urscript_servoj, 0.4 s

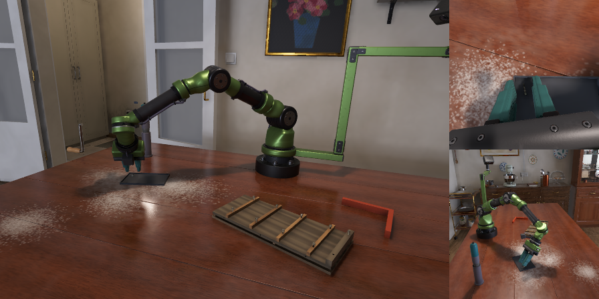R joints 40 60 -11 62 -53 85 -87, 274 -466 40, -54 -30 -79, -48 87 -1, 28. Camera 1030 119 371, -91 -30 -27, -32 95 3
servoj([0.7032, 1.0417, -0.1838, 1.0874, -0.9314, 1.4796, -1.5202])
rq_move(179)

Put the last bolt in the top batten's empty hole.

servoj([0.7070, 1.0670, -0.1862, 1.0575, -0.9270, 1.4964, -1.5173])
rq_move(215)
